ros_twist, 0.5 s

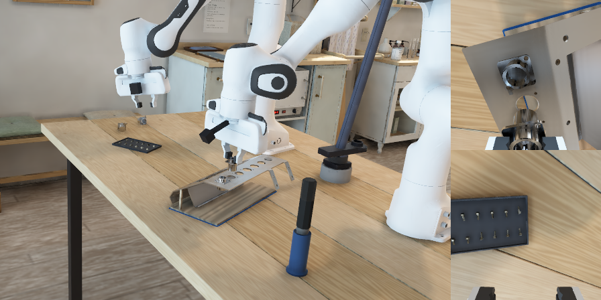R 462 -484 163, -16 15 -98, -49 85 21, 46. L 487 92 166, 1 1 -100, 14 -99 -1, 24. Camera 1229 1118 595, -54 -78 -31, -83 55 8

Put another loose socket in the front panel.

right_twist: {linear: {x: -0.005, y: -0.237, z: -0.042}, angular: {x: -0.22, y: -0.12, z: -0.55}}
right_gripper: {position: 0.046}
left_twist: {linear: {x: 0.000, y: -0.001, z: -0.010}, angular: {x: 0.00, y: 0.00, z: -0.01}}
left_gripper: {position: 0.000}
